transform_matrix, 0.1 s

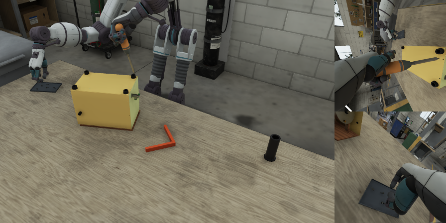R 701 -415 51, -1 1 -100, 95 31 0, 4, tips 24 41 133, 26 76 135, 9 55 93. L 746 153 382, 78 1 -63, 7 99 10, 0, tips 83 -119 98, 30 -39 91, 8 -40 76. Base. Camera 1609 870 856, -71 -39 -58, -48 88 0
right matrix: -0.308 0.951 -0.007 0.701 0.951 0.308 0.008 -0.415 0.009 -0.004 -1.000 0.051; gripper: 0.004; thumb: 0.024 0.041 0.133; index: 0.026 0.076 0.135; middle: 0.009 0.055 0.093
left matrix: -0.622 0.070 0.780 0.746 0.123 0.992 0.009 0.153 -0.774 0.101 -0.625 0.382; gripper: 0.000; thumb: 0.083 -0.119 0.098; index: 0.030 -0.039 0.091; middle: 0.008 -0.040 0.076
base: 0.000 0.000 0.000

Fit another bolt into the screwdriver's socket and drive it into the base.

right matrix: -0.309 0.951 -0.005 0.702 0.951 0.309 0.003 -0.415 0.004 -0.004 -1.000 0.051; thumb: 0.024 0.040 0.133; middle: 0.009 0.055 0.092
left matrix: -0.629 0.067 0.775 0.745 0.126 0.992 0.017 0.158 -0.767 0.108 -0.632 0.367; thumb: 0.084 -0.118 0.099; index: 0.031 -0.041 0.082; middle: 0.007 -0.046 0.069
